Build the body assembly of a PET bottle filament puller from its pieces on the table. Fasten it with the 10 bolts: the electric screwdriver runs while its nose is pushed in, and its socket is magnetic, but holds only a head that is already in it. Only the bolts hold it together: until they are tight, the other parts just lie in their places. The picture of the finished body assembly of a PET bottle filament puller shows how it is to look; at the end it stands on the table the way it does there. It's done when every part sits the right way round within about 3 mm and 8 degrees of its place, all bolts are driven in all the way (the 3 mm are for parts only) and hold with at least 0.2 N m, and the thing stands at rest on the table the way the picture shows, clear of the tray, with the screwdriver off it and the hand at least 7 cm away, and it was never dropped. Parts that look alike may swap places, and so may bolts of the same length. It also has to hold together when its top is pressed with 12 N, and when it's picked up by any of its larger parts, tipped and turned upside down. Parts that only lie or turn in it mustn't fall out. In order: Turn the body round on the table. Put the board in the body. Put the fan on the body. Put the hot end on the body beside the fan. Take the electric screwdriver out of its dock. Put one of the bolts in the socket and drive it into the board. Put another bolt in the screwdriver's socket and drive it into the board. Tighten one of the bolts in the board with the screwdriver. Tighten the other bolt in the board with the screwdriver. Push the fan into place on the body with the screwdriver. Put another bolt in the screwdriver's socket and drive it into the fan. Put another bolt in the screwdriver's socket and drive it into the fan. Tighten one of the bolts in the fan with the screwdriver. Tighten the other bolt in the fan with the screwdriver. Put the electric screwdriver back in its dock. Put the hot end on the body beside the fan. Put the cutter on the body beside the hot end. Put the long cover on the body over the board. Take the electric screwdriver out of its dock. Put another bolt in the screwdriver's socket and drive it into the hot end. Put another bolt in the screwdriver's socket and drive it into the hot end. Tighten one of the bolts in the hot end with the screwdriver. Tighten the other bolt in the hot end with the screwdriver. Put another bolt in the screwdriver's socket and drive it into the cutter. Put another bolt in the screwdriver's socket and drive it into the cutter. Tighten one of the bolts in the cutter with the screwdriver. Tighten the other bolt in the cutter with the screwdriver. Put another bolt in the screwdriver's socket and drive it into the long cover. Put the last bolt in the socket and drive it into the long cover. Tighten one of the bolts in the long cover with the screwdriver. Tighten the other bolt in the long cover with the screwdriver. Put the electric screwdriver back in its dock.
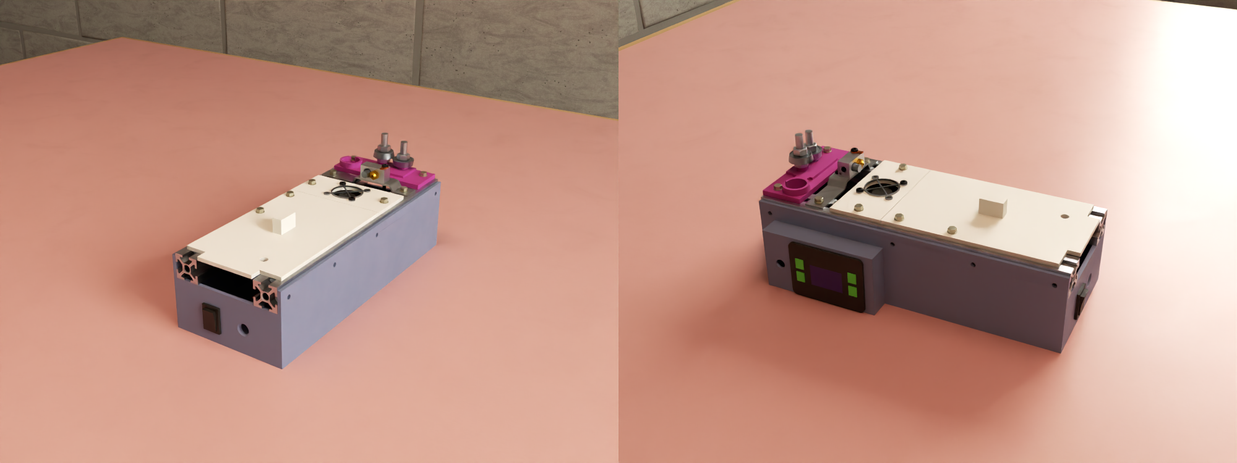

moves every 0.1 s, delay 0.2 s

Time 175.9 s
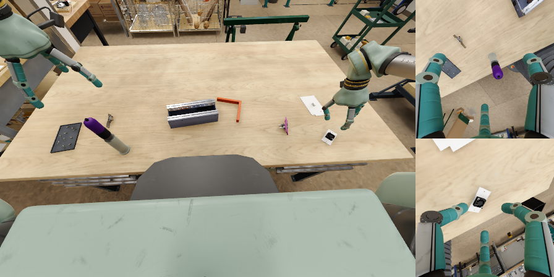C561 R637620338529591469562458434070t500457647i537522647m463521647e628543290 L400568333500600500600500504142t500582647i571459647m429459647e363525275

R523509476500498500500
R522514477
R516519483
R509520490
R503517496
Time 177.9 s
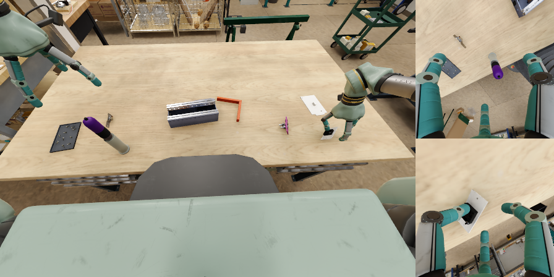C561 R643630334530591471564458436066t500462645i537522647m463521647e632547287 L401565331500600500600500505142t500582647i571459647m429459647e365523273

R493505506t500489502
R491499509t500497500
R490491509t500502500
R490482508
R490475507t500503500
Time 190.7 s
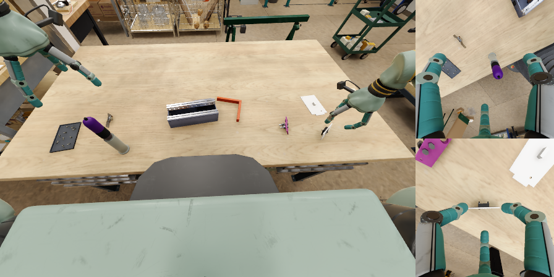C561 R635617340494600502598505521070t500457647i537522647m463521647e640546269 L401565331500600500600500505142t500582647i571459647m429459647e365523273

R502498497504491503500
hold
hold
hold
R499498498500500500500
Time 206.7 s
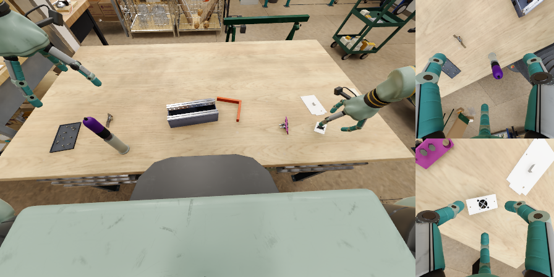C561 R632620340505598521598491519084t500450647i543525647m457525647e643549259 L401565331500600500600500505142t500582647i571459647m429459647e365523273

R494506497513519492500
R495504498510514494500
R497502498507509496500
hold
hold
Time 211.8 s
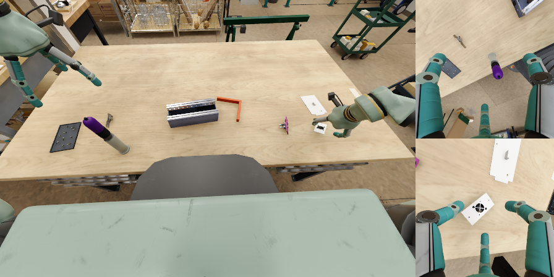C561 R630624339529588537596476482084t500449647i543525647m457525647e643551257 L401565331500600500600500505142t500582647i571459647m429459647e365523273

R486510516500501500500
R491511509
R496511501
R500510495
R501508493
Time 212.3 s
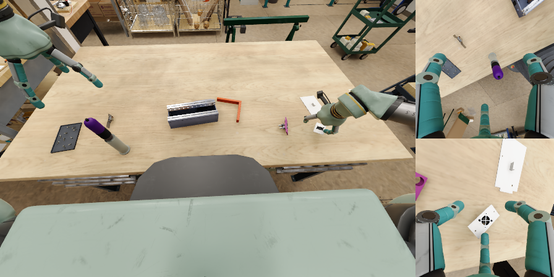C561 R624631345529588536595476480084t500449647i543525647m457525647e639553266 L400568333500600500600500504142t500582647i571459647m429459647e364525275

R500506493
R500504494
R500495496
R502486497
R506480494
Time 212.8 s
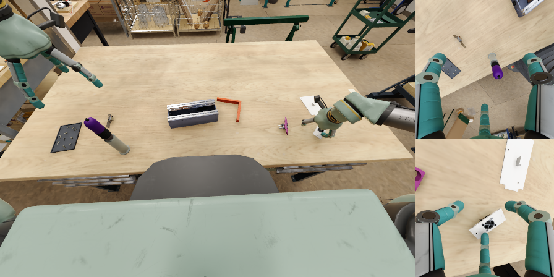C561 R624634343529588537595477480085t500449647i543525647m456526647e639554265 L400568333500600500600500504142t500582647i571459647m429459647e363525275

R510480490
R512484488
R512489489
R508494492
hold
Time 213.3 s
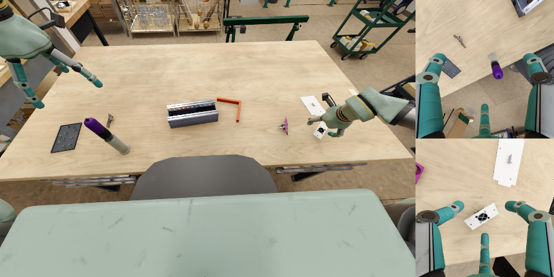C561 R627628340529588537595477480085t500449647i543525647m456526647e641553259 L400568333500600500600500504142t500582647i571459647m429459647e364525275

hold
hold
hold
hold
hold
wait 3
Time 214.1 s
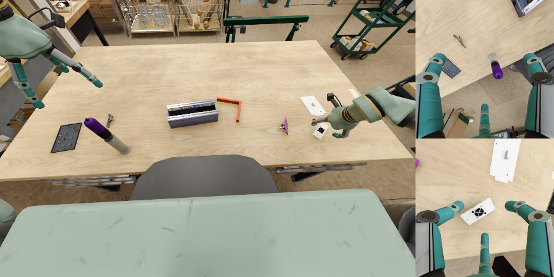C561 R629626338529588537595477480085t500449647i543525647m456526647e641553256 L400568333500600500600500504142t500582647i571459647m429459647e363525275

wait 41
R500499499t500503500i498499500m503498500
R502505501i496498500m504497500
R504511504t500507499i491495499m509495499
R506517507t500510498i488493498m511493498
R507520508500501500500t500508499
R506519507t500500501i502501501m498501501
R505515506t500497501
R504512505m495503501
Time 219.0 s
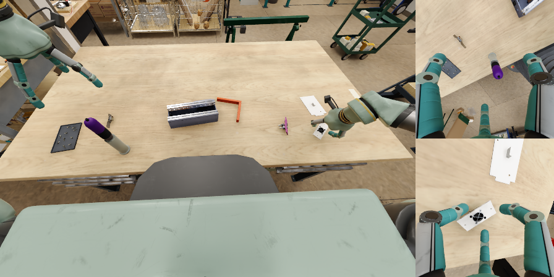C561 R632633341530588536595476480059t500460646i531518645m468518645e641554261 L400568333500600500600500504142t500582647i571459647m429459647e364525275

R504510504
R503506502
R501502501
hold
hold
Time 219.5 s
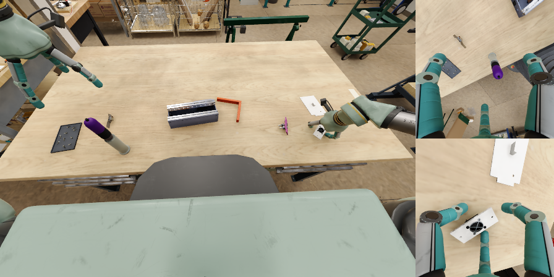C561 R633638343529588536595477480070t500457646i537521647m463522646e640555263 L400568333500600500600500504142t500582647i571459647m429459647e363525275

hold
Rt500498501
Rm499500501
hold
hold
hold
Rt500497500
Rm498500500
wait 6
Rt500497501
hold
hold
hold
hold
Rt500496500
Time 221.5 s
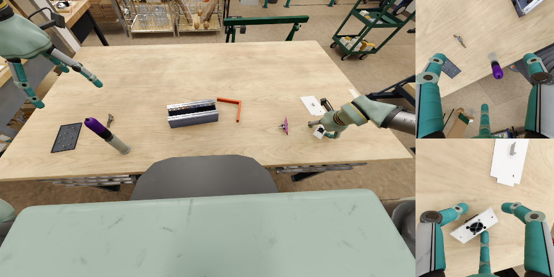C561 R634638344529588536595477480071t500456646i537521647m462522646e640555263 L400568333500600500600500504142t500582647i571459647m429459647e364525275

Rm498501500
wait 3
Rt500499501i498499500m500500501
Rt500504501i495497500m504498501
Rt500506500i494497500m505497500
Rt500512500i491495500m510494500
Rt500507500i495497500m505497500
Rt500505500i495497500m504497500
hold
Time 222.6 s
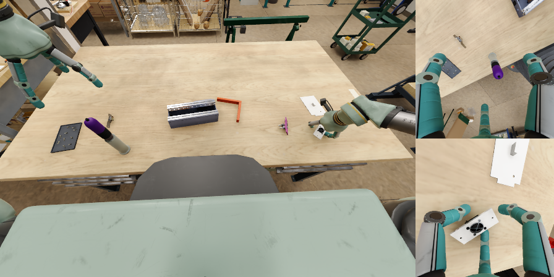C561 R634638343529588536595477480055t500465647i530517647m469518647e640555263 L400568333500600500600500504142t500582647i571459647m429459647e364525275

Rt500505499i494497498m506496498
Rt500508498i491495497m510495497
Ri492495497m509495497
Rt500506498i494496498m506496498
Rt500505499i495497499m505497499
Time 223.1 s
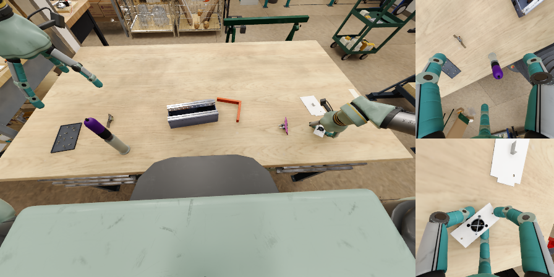C561 R634639343530588536595477480038t500472646i522513645m477514645e640555263 L400568333500600500600500504142t500582647i571459647m429459647e363525275

hold
hold
Rm505497499
Ri496498498
hold
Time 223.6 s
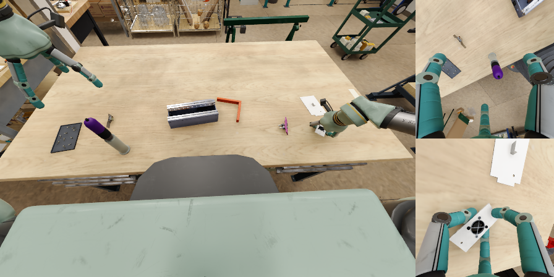C561 R634639343530588536595477480032t500475645i520511645m479512645e640555263 L400568333500600500600500504142t500582647i571459647m429459647e363525275

hold
hold
hold
hold
hold
hold
hold
hold
hold
hold
Ri495498498
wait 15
Rm505497498
hold
hold
hold
hold
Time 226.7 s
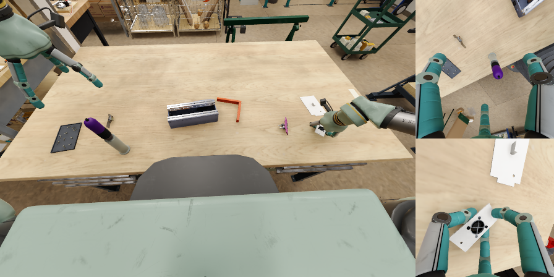C561 R634639343530588536595477480032t500475645i519511645m479512645e640555263 L400568333500600500600500504142t500582647i571459647m429459647e363525275

hold
hold
hold
Rt500502500
hold
hold
Rt500503499m505498498
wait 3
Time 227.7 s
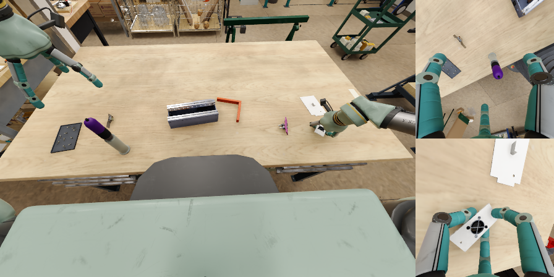C561 R634639343530588536595477480032t500475646i519511645m479512645e640555263 L400568333500600500600500504142t500582647i571459647m429459647e363525275

hold
Rm504497498
hold
R500497499
R499489499
R498480500
R495468501
R488463502500498500500i496498498
